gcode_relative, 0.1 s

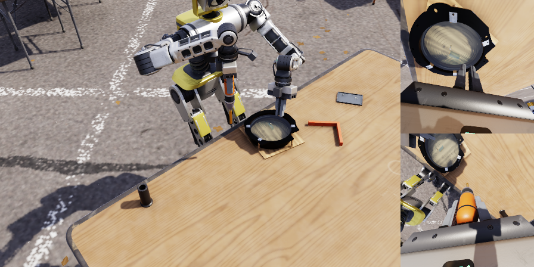R 409 -217 350, 0 1 -100, 80 -59 0, 36. L 458 10 122, 25 -31 -92, 96 21 19, 9. Base. Camera 1278 -940 1188, -61 40 -68, 61 79 -8

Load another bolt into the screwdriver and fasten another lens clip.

T1 G91 G1 X0.0 Y-3.2 Z0.1 A-0.2 B0.0 C-0.8 S26.3
T2 G91 G1 X-5.6 Y0.5 Z-2.7 A3.0 B1.7 C-1.8 S9.3
